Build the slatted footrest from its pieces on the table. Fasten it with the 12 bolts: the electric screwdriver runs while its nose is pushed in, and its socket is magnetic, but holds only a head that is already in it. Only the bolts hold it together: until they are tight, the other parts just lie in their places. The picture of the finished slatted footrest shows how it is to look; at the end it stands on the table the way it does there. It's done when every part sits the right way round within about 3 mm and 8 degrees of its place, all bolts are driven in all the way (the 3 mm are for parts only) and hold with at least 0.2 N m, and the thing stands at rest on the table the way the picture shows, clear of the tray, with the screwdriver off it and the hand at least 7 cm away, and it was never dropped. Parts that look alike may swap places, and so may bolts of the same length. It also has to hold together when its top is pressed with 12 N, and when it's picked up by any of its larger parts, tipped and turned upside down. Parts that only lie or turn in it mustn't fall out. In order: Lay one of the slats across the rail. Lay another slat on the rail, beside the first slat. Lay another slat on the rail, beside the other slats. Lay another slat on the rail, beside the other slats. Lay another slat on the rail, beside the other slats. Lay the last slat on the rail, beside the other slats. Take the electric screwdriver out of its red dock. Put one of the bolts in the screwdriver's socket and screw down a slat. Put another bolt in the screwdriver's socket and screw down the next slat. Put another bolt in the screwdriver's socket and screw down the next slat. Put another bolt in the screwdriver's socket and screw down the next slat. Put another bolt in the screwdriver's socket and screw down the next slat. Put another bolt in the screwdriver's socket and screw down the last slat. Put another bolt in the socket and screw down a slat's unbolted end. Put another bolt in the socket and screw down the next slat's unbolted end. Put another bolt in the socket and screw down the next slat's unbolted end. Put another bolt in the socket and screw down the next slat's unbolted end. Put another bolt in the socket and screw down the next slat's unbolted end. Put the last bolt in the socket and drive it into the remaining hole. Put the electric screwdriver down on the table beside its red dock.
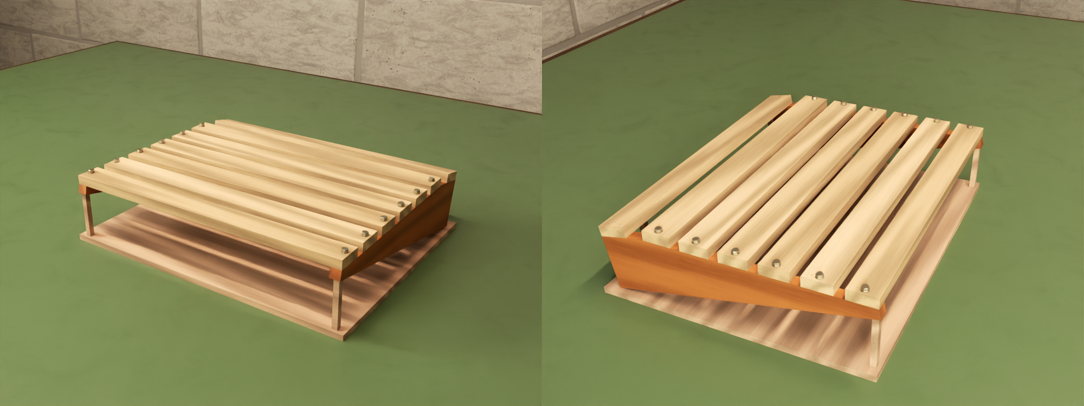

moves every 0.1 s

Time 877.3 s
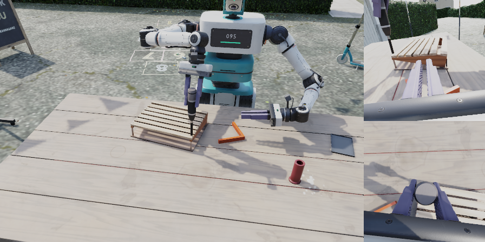C534 R512661510491593465405503532036e465614584 L573691540402513515515499599010e674677596

R511488505500499500500 L495484493500500501540
R524491510500497501500 L492476489500500502540
R536495514500495501500 L489468485500500503540
R544500517500493500500 L487463482501500503526
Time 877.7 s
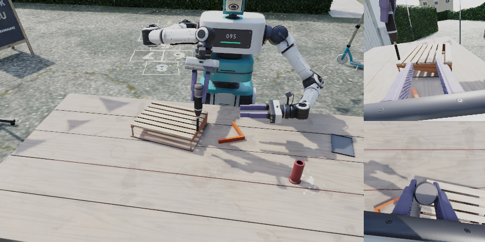C534 R522657514492593465404502528036e469611582 L570681535402510516516499599050e672676592

R547503519501493500500 L487463482501500503500
R547504520501493500500 L488467485500500503500
R544503518501493500500 L492476488
R539503516500494500500 L495484492500499501500
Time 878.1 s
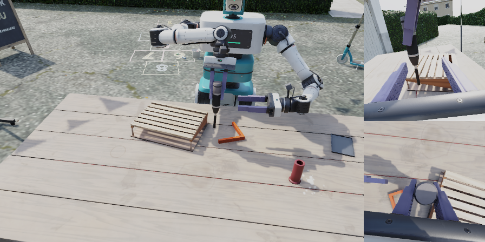C534 R542659522495594465402501518036e478611577 L565667529402507516516499599077e667673584

R529502512500496500500 L497492497
R519501508 L499497499500500501500
R509499504501499500500
hold
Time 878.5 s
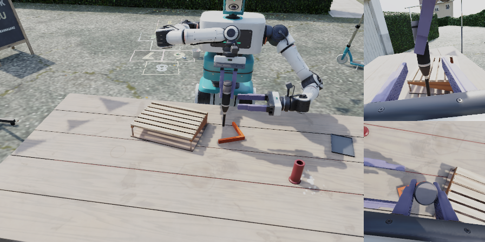C534 R551660526496594465401501514036e484610575 L564665528401506516516499599077e667673583

R500499501500499499500
hold
R500499500
hold
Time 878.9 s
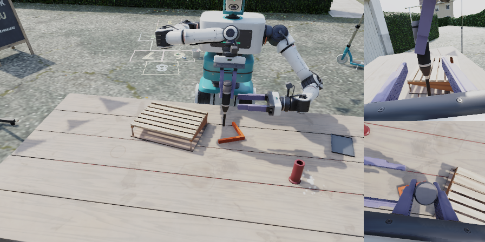C534 R551660526497594465401502513036e484611575 L564665528401506516516499599077e667673583

hold
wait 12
L498500501500500500482
L494500501
L488501502
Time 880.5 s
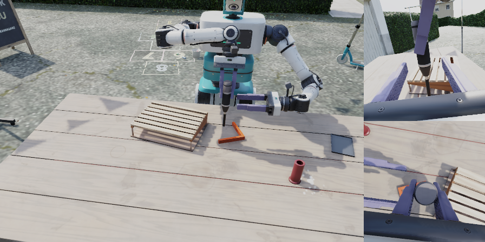C534 R551660526497594465401501513036e484611575 L563665528401506516516499599077e666673583

L480501503
L476501503
L479501503
L483501502
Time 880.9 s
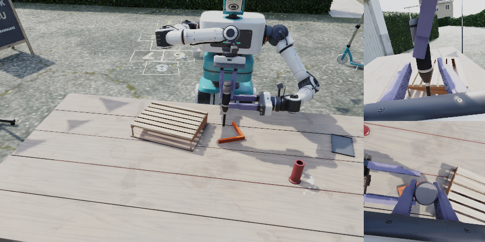C534 R551660526497594465401501513036e484611575 L555665529401506516516499599059e662675581

L484500503
L485499502
L487499502
L491500502
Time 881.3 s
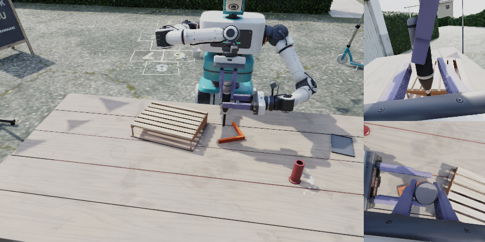C534 R551660526497594465401501513036e484611575 L547665530401506516516499599059e658675579

L496500501
hold
hold
L500500500500500500462
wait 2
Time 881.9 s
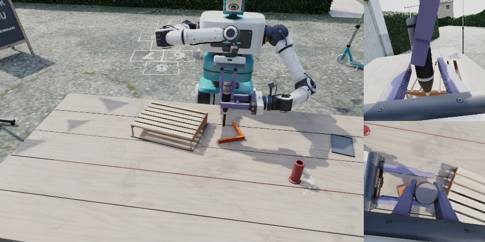C534 R551660526497594465401501513036e484611575 L546665530401506516516499599059e658676579

hold
hold
hold
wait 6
R500499500500500501526
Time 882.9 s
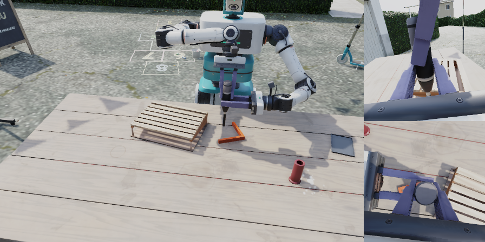C534 R551660526497594466401501513036e484611575 L546665530401506516516499599036e658676579

R500500500
hold
hold
hold
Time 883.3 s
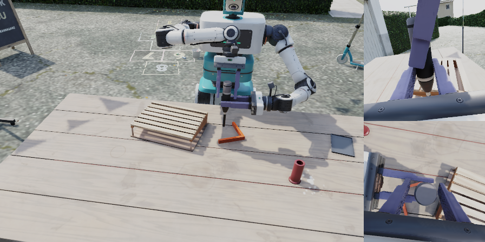C534 R551660526496594465401501513062e484610575 L546666530401506516516499599036e658676579

R500500501500500500500
hold
hold
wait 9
L500499499
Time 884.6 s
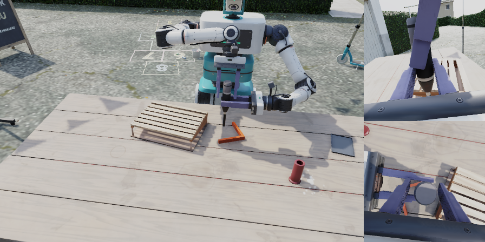C534 R551660526496594466401501513062e484610575 L546666530401506516516499599036e658676579

R501499504 L500499495
R502497510 L499499489
R503494519 L497499482
R502493526 L497499478500499500500
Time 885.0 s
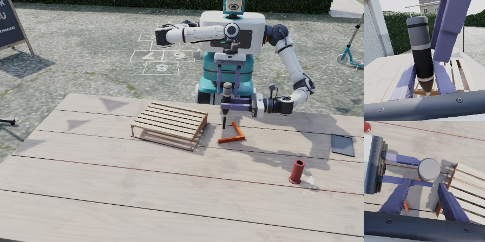C534 R552658532496594465401501513062e484609576 L546666524401506516516499599036e654675576

R496491530 L503498475500497500500
R489488530e484482511 L512497474500495500500
R481488521 L524494471500491500500
R476490511 L534492469500488500500
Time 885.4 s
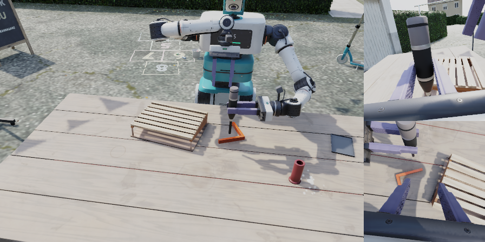C534 R547654542496594465401501513062e477604579 L551665514401506509508499600036e654672574

R479493505 L539491466500487500500
R487495503 L540491466500487500500
R494498502 L541492466500486500500
L541492465500486500500
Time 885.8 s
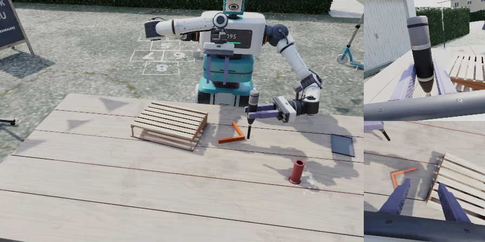C534 R541652543497594465401501513062e471604582 L571661497401507486486499599036e663670577

R500500500 L541491465500487501500
L542491465500487501500
L542491466500486500500
L542490465499486500500
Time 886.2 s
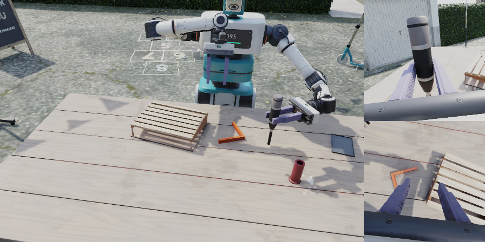C534 R541652543496594466401501513062e471604582 L589657482406506466466498594036e668667578

L542490465499486500500
L542491465500486500500
L541492467500487500500
L539493469500488500500
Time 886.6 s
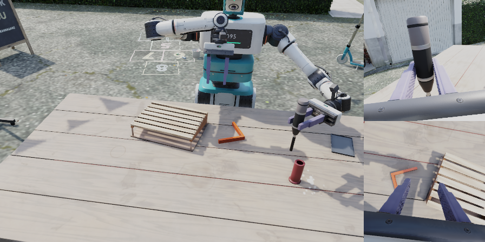C534 R541652543496594466401501513062e472604582 L608654468415506448448499586036e671663577

L530501476500490500500
L520509485500493500500
L509513493
L503512498500499500500
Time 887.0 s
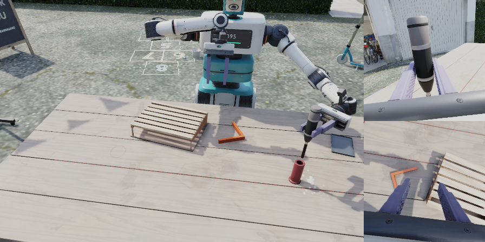C534 R541652543496594466401501513062e472604582 L615657462419506442441498581036e670662577

L500506500
L499501500
hold
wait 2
L500499501
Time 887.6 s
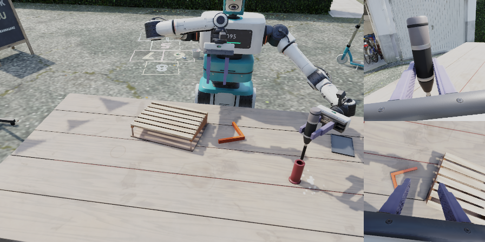C534 R541652543496594466401501513062e472604582 L615659462419506441441498581036e669663577

hold
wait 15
L500499501
L501501505
L502505507
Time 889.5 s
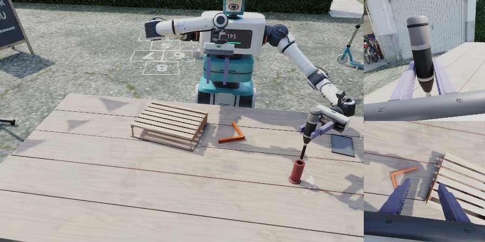C534 R541652543496594466401501513062e472604582 L615660463419506441441499581036e670663577

L502510505
L501514502
L500518501
L500523501
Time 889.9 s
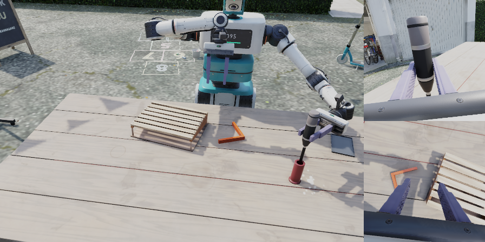C534 R541652543496594465401501513062e472604582 L616664464419504441441499581036e670666579

L499537500
L500551499
L499565499
L500574498
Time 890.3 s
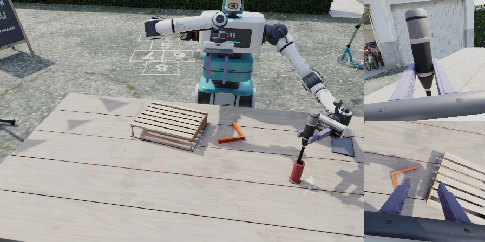C534 R541652545497594465401501513062e471604582 L616666464419498442442499581035e665668578

L500569498
L500565500
L501556501
L500550502
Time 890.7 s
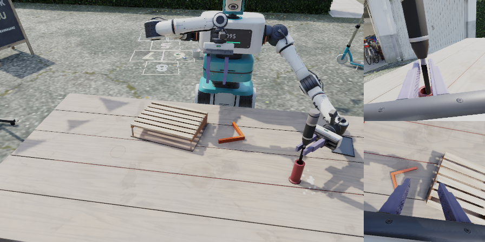C534 R541653543496594466401501513062e471604582 L616686464420505441441498581021e662671578

L500520500
hold
R500500501 L500498501500500500500
hold
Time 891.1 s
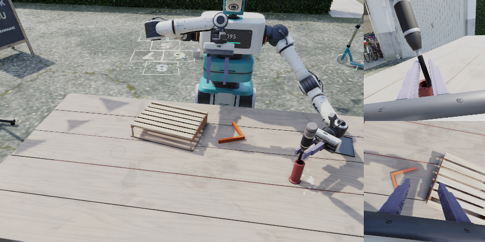C534 R541652543496594466401501513062e472604582 L616686464419505441441498581021e661671577

R500501500
hold
hold
hold
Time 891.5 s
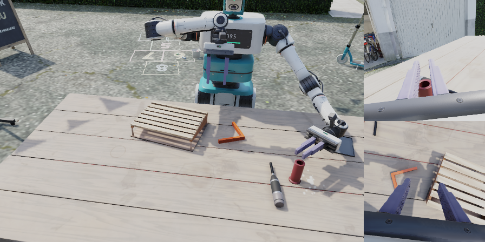C534 R541652543496594466401501513062e472604582 L616686464419505441441498581021e662671578

L500501500
hold
hold
hold
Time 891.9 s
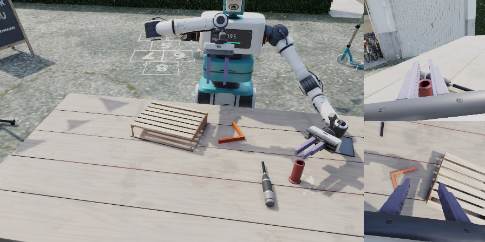C534 R541652543496594466401501513062e472604582 L616686464419505441441498581021e661671577

hold
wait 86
L500500500500500500540
L502499501500500500540
L505498504500500500540
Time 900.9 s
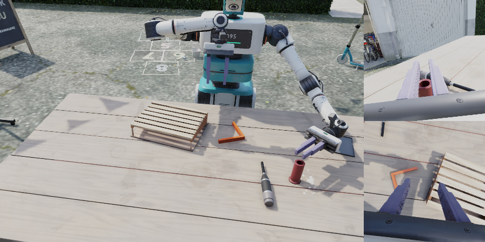C534 R541652543496594466401501513062e472604582 L616686464419505441441498581021e662671578

L512495509500500500540
L518492514500500500540
L525489517500500500537
L528488520
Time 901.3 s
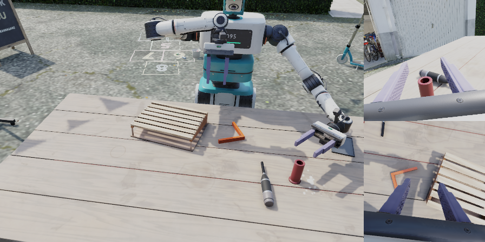C534 R541652543496594466401501513062e472604582 L622683468419505441441498581072e669672584

L528488520
L525489519
L519491514
L512494509
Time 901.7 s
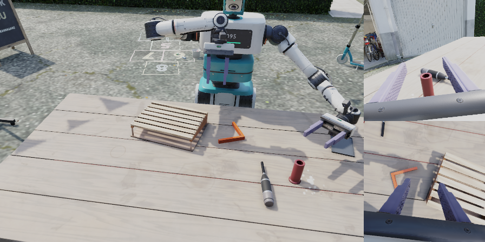C534 R541652543496594466401501513062e471604582 L633678477420505441441498580081e678670592

L506496505
hold
L501500500
hold
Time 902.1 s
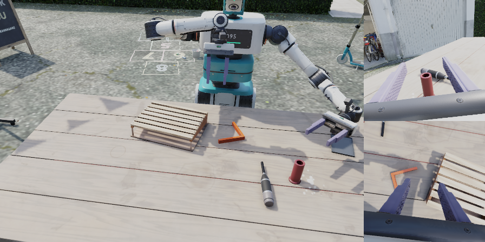C534 R541652543496594466401501513062e472604582 L636677479419505441441498581081e679670593

hold
hold
hold
hold
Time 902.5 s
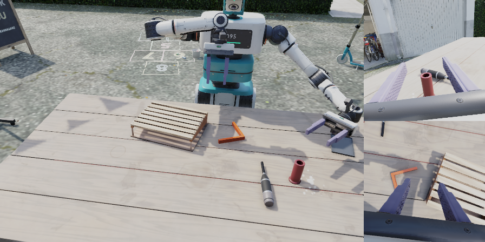C534 R541652543496594466401501513062e472604582 L636677479419505441441498581081e679670593

hold
hold
hold
hold
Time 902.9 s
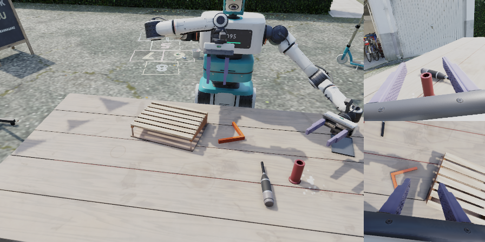C534 R541652543496594466401501513062e472604582 L636677479419505441441498581081e679670593

done
